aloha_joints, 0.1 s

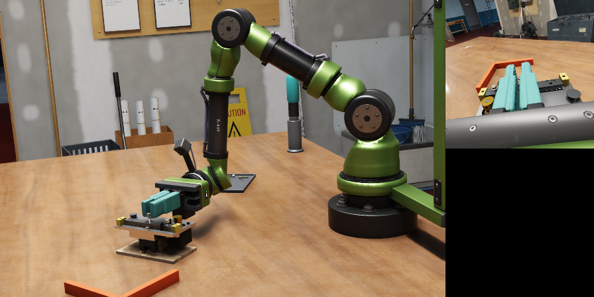R joints 33 51 0 123 68 108 -29, 424 -19 86, 72 70 0, 70 -72 0, 8. Camera 561 1185 455, -22 -95 -22, -97 24 -7
[0.573, 0.887, 0.008, 2.148, 1.187, 1.879, -0.498, 0.09]

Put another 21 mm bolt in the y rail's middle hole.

[0.574, 0.896, 0.009, 2.145, 1.184, 1.878, -0.501, 0.00]
